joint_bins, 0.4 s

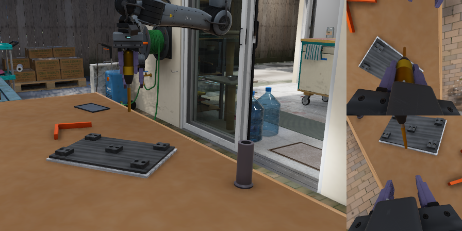R joints -38 16 -25 113 -10 -30 -9, 245 -45 163, 49 49 -72, 71 -71 0, 50. L joints -4 -9 -17 103 -41 -105 -79, 363 48 236, 1 0 -100, -71 71 0, 35. Torso joints 648. Base. Camera 1228 896 400, -77 -59 -26, -61 79 1

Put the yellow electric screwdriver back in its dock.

128 128 128 128 128 128 128 136 122 126 177 148 142 123 117 70 128 128 128 128
